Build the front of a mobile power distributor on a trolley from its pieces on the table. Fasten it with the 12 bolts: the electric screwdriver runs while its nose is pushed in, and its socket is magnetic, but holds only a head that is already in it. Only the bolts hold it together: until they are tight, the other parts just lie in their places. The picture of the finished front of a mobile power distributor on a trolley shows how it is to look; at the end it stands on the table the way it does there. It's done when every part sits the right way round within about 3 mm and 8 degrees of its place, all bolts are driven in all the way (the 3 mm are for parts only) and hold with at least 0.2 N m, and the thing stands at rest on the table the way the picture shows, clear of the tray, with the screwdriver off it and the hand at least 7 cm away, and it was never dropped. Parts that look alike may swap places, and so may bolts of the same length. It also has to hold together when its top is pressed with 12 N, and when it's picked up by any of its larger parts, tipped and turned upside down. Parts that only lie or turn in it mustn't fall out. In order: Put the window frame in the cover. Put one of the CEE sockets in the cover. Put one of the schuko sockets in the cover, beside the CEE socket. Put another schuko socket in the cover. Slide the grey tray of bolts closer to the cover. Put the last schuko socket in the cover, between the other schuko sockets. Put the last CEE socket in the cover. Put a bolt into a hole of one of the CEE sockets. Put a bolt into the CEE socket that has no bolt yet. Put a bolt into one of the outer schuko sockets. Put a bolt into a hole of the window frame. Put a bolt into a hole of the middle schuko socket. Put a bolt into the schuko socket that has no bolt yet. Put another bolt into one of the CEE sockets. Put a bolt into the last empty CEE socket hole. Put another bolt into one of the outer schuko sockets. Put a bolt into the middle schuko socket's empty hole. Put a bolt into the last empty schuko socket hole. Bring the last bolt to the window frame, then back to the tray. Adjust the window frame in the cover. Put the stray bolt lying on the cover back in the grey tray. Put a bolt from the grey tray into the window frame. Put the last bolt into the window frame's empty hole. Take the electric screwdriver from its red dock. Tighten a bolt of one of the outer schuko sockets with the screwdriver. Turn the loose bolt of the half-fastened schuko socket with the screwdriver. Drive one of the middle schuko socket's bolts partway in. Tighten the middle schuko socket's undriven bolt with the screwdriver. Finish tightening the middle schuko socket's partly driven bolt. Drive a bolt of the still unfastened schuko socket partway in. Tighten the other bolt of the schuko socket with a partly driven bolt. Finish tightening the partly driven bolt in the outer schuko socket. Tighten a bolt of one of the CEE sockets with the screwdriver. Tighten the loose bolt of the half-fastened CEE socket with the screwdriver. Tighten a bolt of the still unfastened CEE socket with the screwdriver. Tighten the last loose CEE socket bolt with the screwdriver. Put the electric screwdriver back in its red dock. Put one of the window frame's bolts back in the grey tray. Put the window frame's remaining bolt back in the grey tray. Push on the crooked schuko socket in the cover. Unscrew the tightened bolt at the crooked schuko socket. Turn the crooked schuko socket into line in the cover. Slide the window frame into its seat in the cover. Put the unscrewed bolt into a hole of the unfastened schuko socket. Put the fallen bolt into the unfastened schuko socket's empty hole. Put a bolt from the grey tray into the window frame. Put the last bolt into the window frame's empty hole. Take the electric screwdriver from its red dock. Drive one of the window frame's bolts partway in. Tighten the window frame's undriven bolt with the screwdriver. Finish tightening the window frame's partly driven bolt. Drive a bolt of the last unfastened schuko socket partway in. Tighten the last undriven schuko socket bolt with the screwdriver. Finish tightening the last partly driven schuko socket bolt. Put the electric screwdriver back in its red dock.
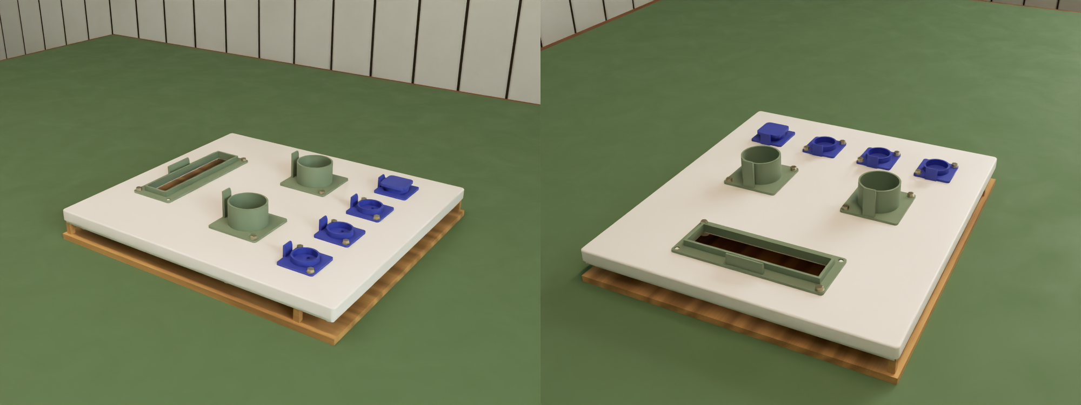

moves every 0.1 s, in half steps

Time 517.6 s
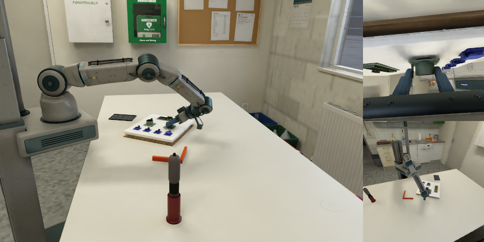C520 R488631588422554532462500407044e468549537

R500508500
hold
hold
hold
hold
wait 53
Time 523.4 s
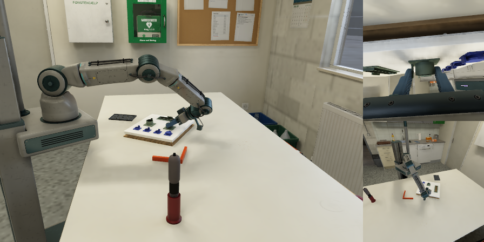C520 R488632588422554532462499407044e468550537

R500500500500500500514
R500500500500500500513
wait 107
R500496500
R500490500
R500480500
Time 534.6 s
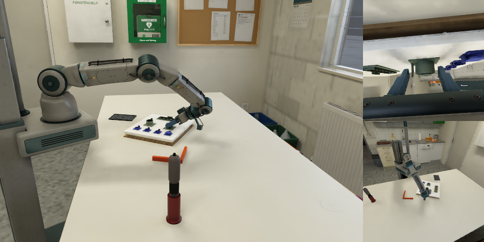C520 R488631588422554532462499407057e468549537

R499472501
R495464507
R485464519501498501500
R472470534501496501500
R455484552500494503460
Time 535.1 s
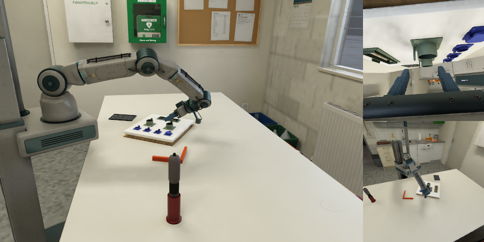C520 R485623592421553531463500407057e467542538

R444496566500492503460
R435508574500492503469
R433512578501492501500
R430512578501492501500e490502542
R430514578501492501500
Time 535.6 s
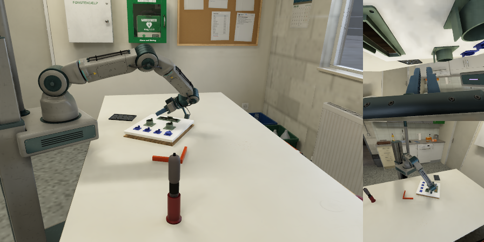C520 R469625610418552525470499405012e464540549

R429516576500492503500
R428516575500492503500
R425514572501492501500
R424512568501492501500
R421512568500492503500
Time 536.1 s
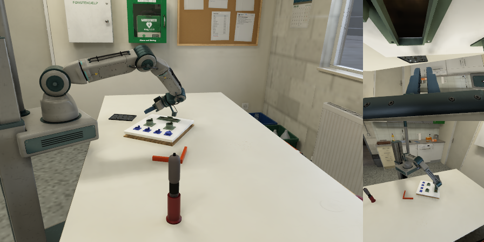C520 R450629630415550519478499403012e460542563

R421510568500492503500
R421510568501492501500
R422510563501492501500
R430514557500492503500
R443518544500494503500e483526535
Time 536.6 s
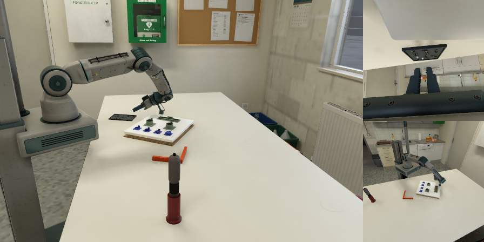C520 R430632646413548512485499401012e453546577

R461518531
R478516518
R490512507
hold
hold
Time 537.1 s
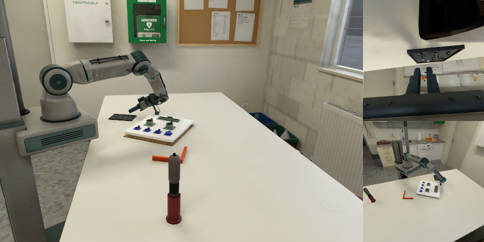C520 R424635651413547511486499401012e451550580

hold
hold
R500500500500498500500
hold
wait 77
R493504501
